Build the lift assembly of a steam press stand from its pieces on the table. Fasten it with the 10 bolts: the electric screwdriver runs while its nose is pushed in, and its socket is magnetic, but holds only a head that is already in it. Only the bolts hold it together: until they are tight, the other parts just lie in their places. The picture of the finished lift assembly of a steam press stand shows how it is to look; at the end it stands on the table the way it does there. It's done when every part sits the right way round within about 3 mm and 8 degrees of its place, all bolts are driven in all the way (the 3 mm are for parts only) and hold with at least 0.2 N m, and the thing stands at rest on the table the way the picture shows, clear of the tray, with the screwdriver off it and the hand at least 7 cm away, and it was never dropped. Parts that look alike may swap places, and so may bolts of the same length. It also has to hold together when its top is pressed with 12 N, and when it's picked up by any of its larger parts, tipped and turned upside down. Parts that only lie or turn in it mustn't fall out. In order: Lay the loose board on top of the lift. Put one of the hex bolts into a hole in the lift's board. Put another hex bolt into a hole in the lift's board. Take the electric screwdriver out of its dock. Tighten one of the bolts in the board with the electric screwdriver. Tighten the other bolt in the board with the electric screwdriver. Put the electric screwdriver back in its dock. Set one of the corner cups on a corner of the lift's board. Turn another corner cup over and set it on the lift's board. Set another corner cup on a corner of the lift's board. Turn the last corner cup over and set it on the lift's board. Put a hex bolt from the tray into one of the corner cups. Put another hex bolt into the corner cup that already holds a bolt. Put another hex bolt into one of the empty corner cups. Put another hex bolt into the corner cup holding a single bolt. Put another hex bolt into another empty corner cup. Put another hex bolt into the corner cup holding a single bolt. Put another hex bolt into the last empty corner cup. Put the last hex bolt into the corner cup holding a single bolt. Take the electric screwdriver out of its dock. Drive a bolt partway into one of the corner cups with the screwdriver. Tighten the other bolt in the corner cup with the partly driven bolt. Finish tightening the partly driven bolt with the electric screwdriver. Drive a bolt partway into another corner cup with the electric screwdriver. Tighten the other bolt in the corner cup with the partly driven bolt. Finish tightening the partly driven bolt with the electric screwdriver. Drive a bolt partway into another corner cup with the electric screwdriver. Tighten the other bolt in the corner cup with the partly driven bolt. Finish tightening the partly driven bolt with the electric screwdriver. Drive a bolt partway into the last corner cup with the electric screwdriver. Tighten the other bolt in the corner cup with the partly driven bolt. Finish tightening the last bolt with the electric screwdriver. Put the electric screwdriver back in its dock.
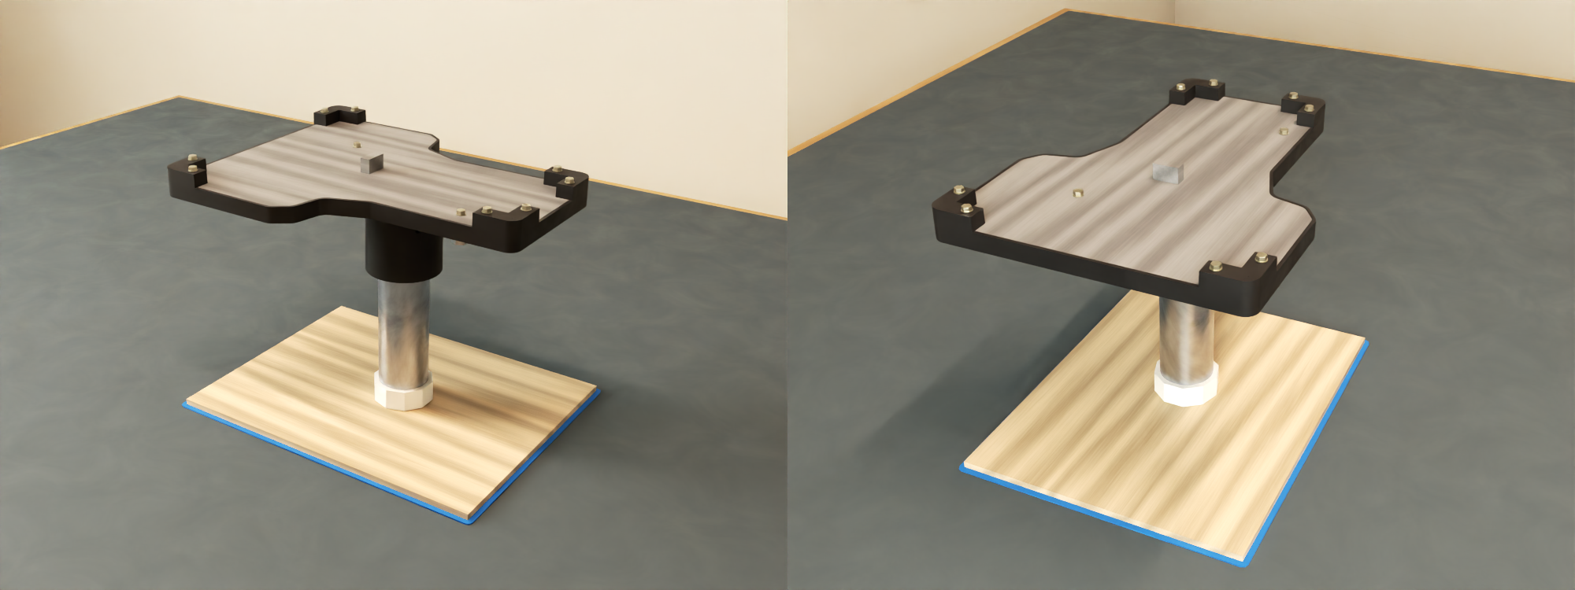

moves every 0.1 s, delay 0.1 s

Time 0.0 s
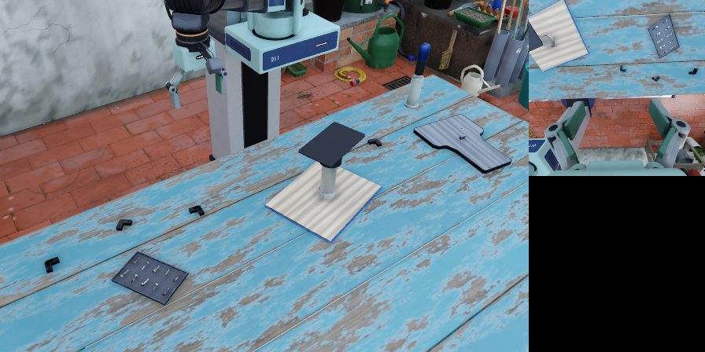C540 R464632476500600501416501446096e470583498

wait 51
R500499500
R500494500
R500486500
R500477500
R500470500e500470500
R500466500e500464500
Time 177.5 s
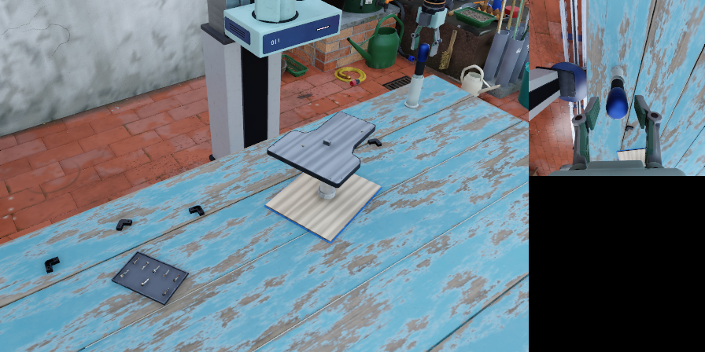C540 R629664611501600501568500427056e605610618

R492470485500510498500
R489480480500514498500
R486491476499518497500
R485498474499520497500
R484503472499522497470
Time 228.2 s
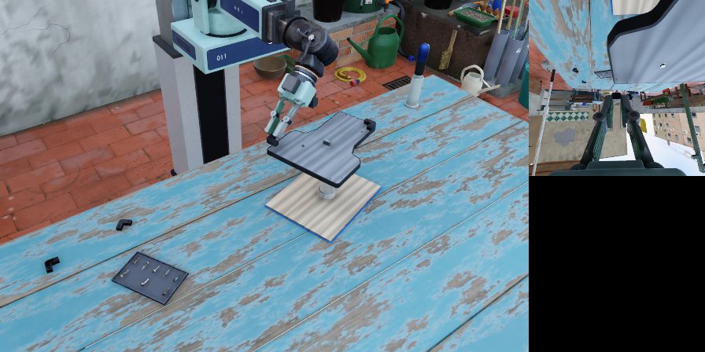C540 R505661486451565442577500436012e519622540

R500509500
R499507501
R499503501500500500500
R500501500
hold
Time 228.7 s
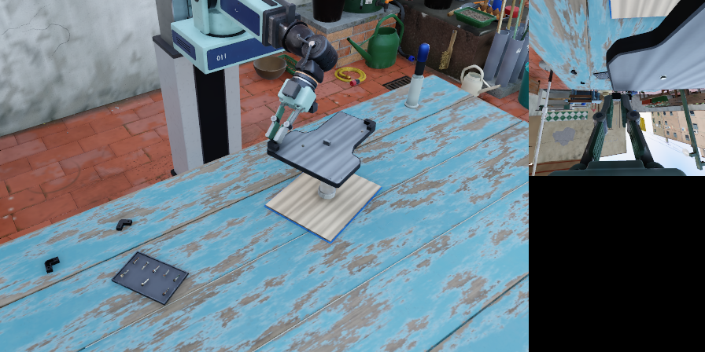C540 R505664486451564441577500436012e519626541

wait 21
R500501500
R500504501499500501500
R500505502499499501500
R500505502499499501500
R500503501
R500502500
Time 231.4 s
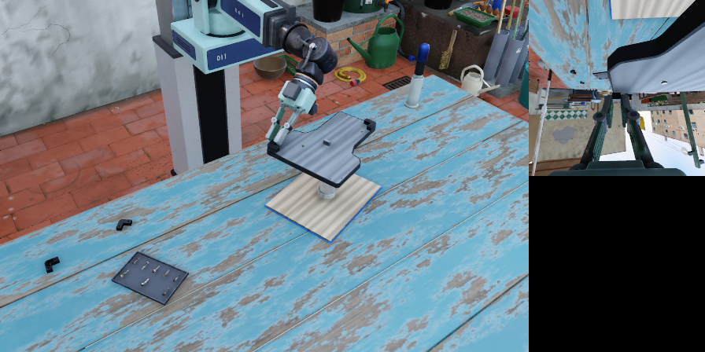C540 R505665487451563440577500437012e520628542

R500502500
hold
hold
hold
R500500501
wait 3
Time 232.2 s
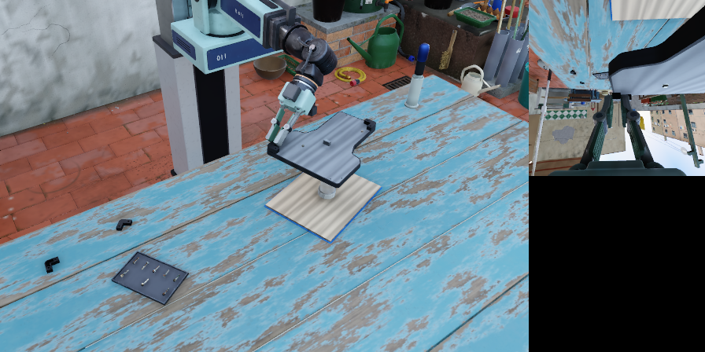C540 R505666487451563440577500437012e520628542

hold
hold
hold
hold
hold
hold
hold
hold
hold
hold
hold
hold
hold
hold
R500501499
R499502499
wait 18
R500502499500500501515
R500502499500500501511
R500501499
hold
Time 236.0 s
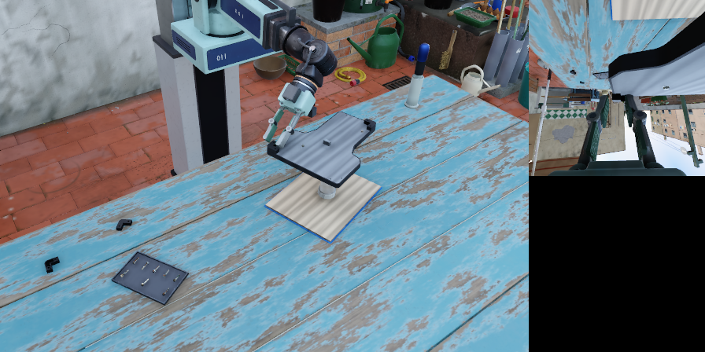C540 R505667487451562440578500437027e520629542

hold
hold
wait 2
R501499501
R502498504
R504495506
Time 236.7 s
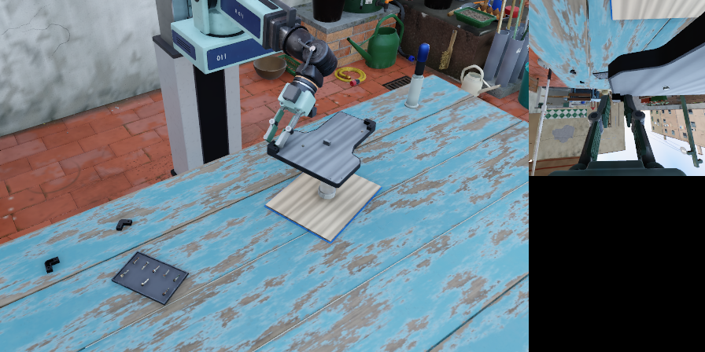C540 R505667487450562440578500437023e520629542

R506494507
R506493507
R504495505
R502497503
hold
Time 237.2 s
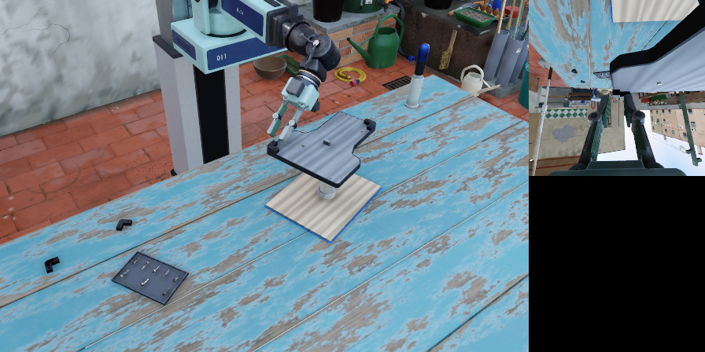C540 R508664490451562439578500437023e521627545

hold
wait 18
R499499500
R498500498500499499500
R497502496
R495504494501499499500
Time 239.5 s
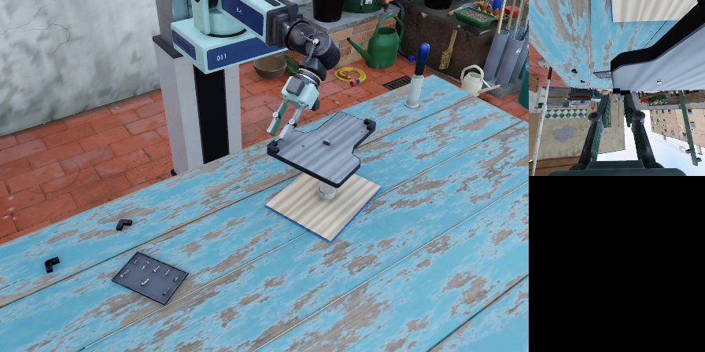C540 R507664489451563439578500437023e521626545

R495505493
R495504494
R496503496
R498502498500500499500
R499502499
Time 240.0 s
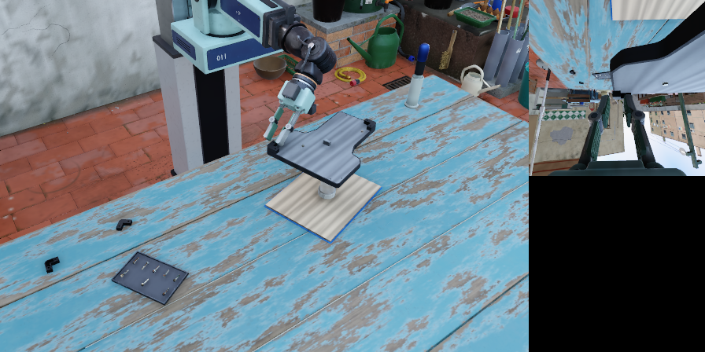C540 R505665487452564440578500438023e519627542

hold
hold
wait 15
R500500500500500500477
hold
hold
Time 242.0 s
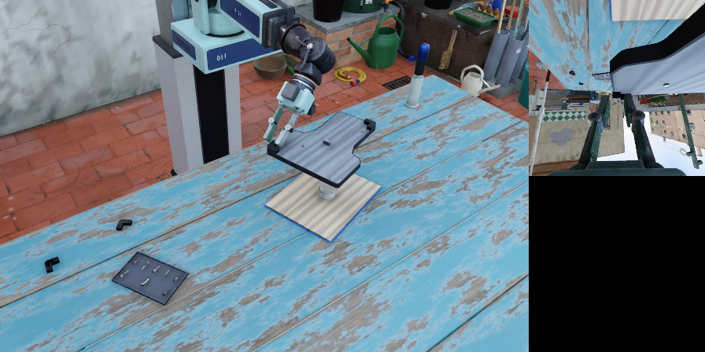C540 R505666487453564440578499438023e519628542

hold
hold
R500500499500501500500
R501500498500502501500
hold
R500501500
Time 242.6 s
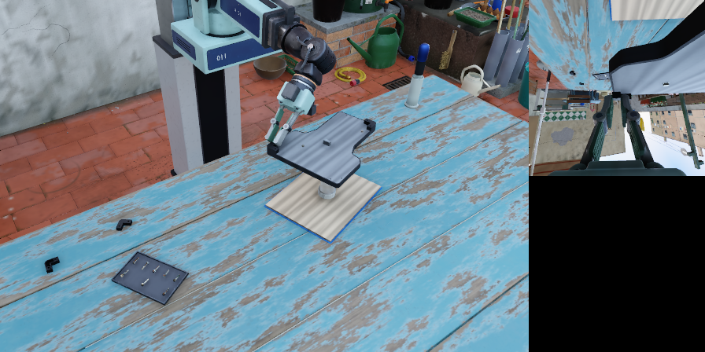C540 R505666487452564440578499437012e519628542

hold
hold
R500501500
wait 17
R500501500501500500514
R500501500501500500511
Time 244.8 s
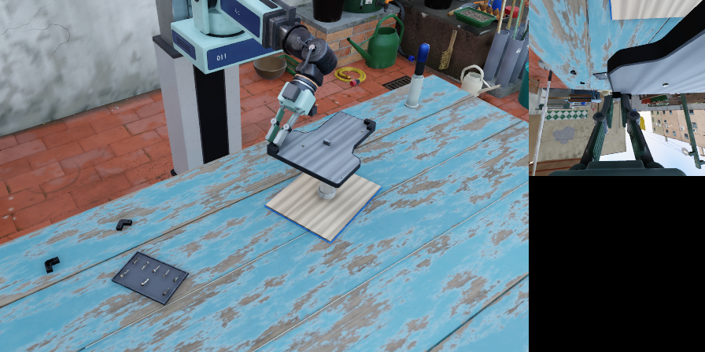C540 R505666487451563440577500436012e520628541

hold
hold
hold
R501500500
R501499501
R503497503
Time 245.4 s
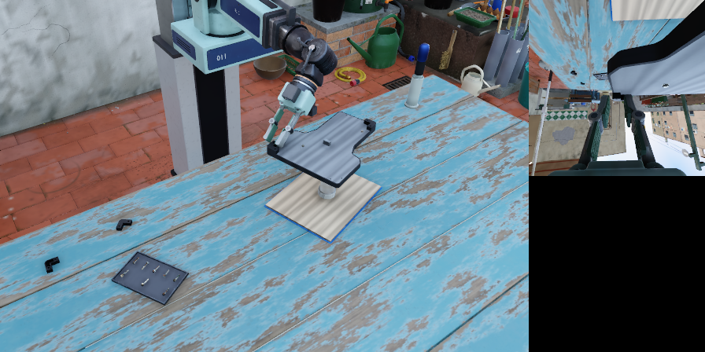C540 R505666487451564441577500436023e520628541

R505495505
R506494507
R505494507
R503495505
hold
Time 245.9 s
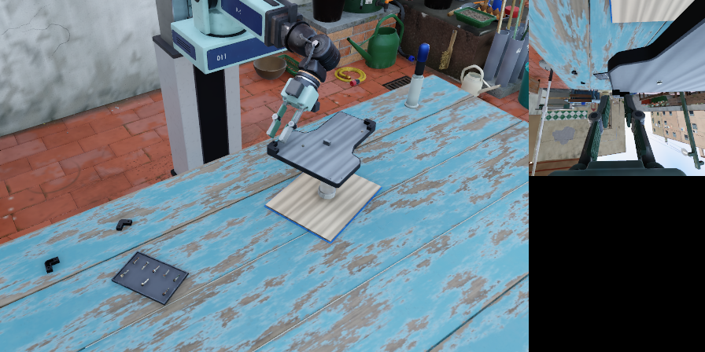C540 R507664489451564441577500436023e521626543

R501499501
hold
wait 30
R500499500
R500498500
R498496499500501499500
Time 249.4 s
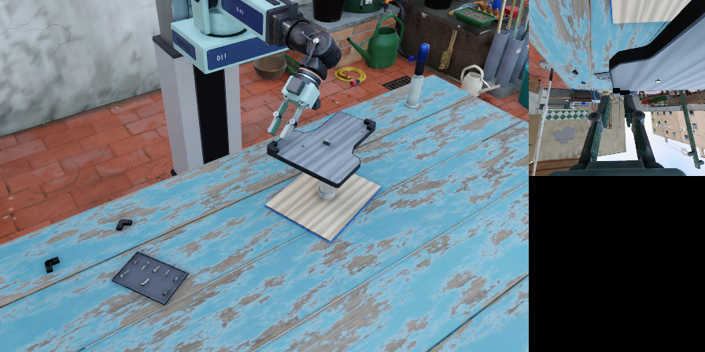C540 R508663490451564441577500436023e521626544

R496492498
R490490496501503498500
R481489494502506496500
R468494491504509493500
R455501488505512491500
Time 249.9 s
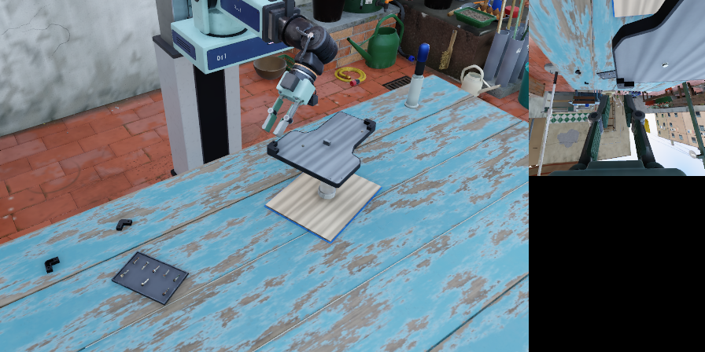C540 R503659488450567444574498432023e519622542

R446510486506515489500
R442516486507517488500
R442522486508517487503
R443528485508517487500
R444533485508517487500
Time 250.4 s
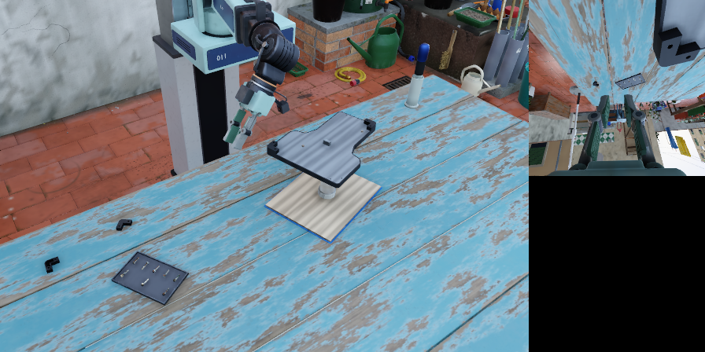C540 R478666482453581464555494416027e500620528

R443535485508517487500
R443535486508517487500
R444533485507516486500
R446534485506516486500
R447534485506516485500
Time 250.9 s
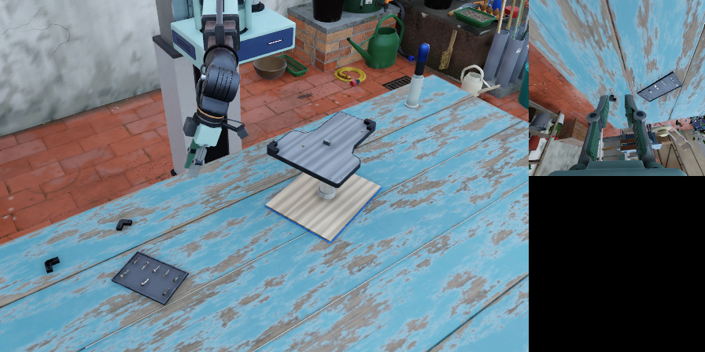C540 R452682475466593486530496405026e473627510

R447535486505516485500
R447535485504516485500
R448533485503515486500
R452530484503515486500
R459525487502512488500
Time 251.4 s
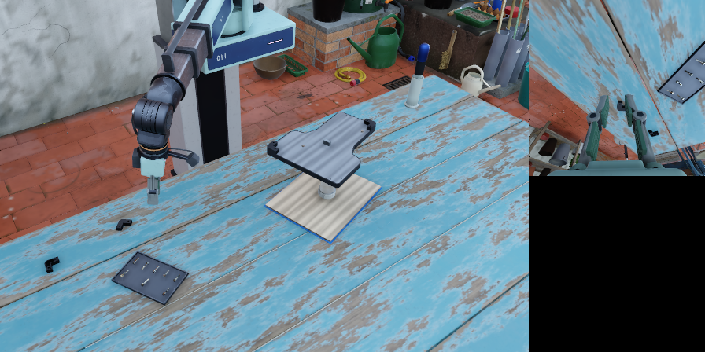C540 R428698468487599499504499400026e443637495

R468520492501509490500
R479513496500506494500
R489506498500504497500
R495502499
hold
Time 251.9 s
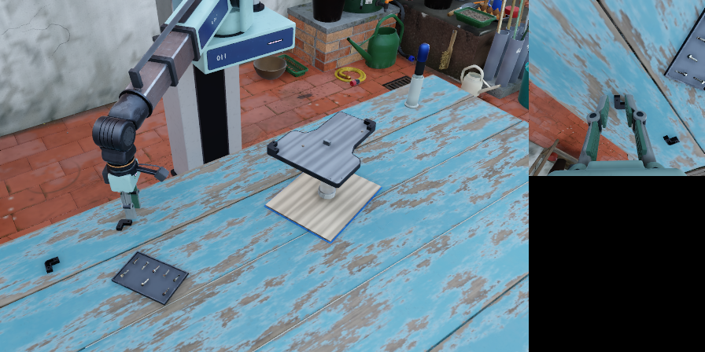C540 R416705465500600501492501400026e424644488

R500500500500500500500
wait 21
R500500500500500500503
R500501500500500500503
R499501500500500500503
R497504501500500500503
R494507501500500500495
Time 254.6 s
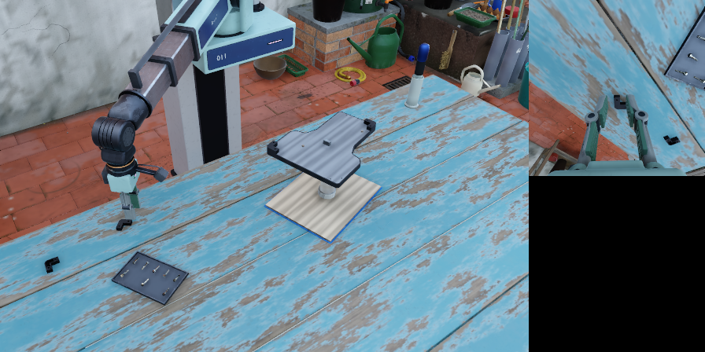C540 R416705465500600501492501400029e424644488

R492513501
R490518501
R491519501
R493518501
R496513500
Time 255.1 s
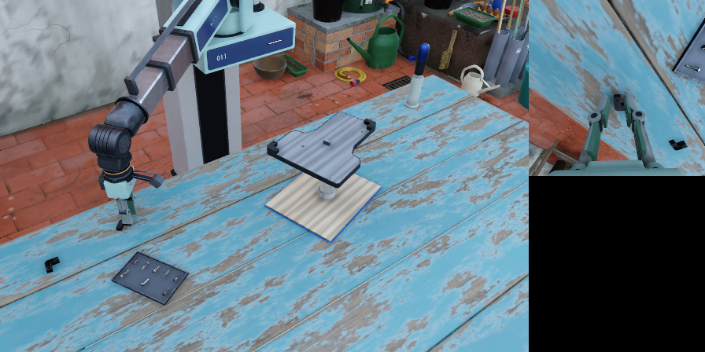C540 R413711466500600501492501400024e421649488

R498509500
hold
R500502500
hold
hold
hold
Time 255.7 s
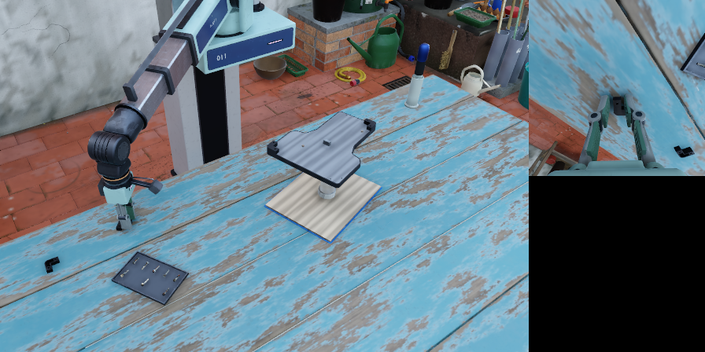C540 R412715466500600501492501400024e420653488

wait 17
R500501500500500500476
hold
hold
hold
hold
R500499500
R501497499
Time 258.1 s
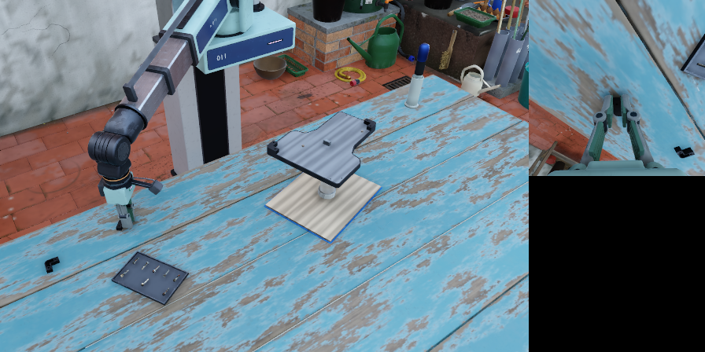C540 R412715466500600501492501400012e420653488

R501493500
R504488501
R509480504500502500500
R517474507500504500500
R528470510499506500500
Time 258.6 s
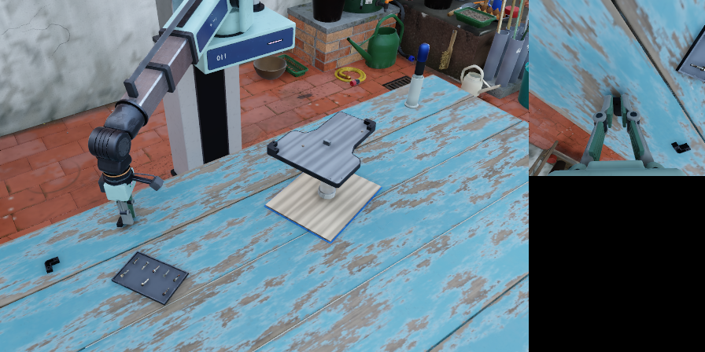C540 R413711466500600501491501400012e421649489

R537468513499508500500
R544466516499509500500
R547466519499510500500
R549467520498510499500
R549469521498510499500
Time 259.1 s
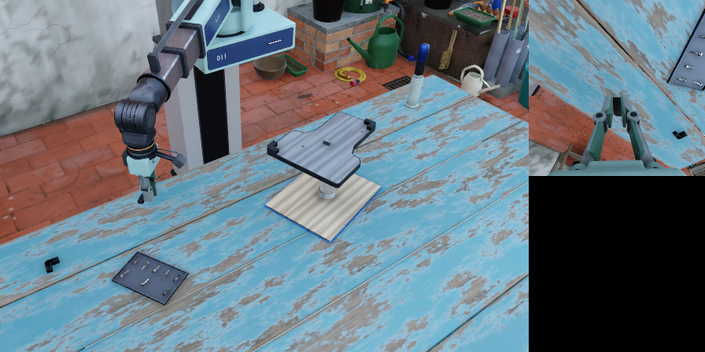C540 R430696472499600499479499402012e436636497

R550467520497509499500
R552466519497509499500
R553466519497508499500
R553468518497508498500
R553468518497508498500
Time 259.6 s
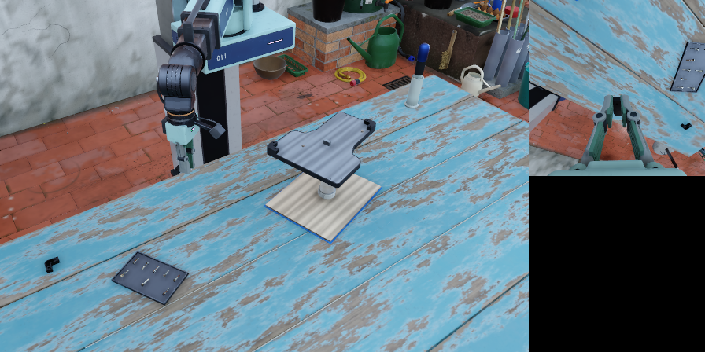C540 R454681481499600495464495407012e456623509

R553469519497508498500
R554471520497507498500
R554475521497506497500
R554479522498506497500
R555483523500505497500
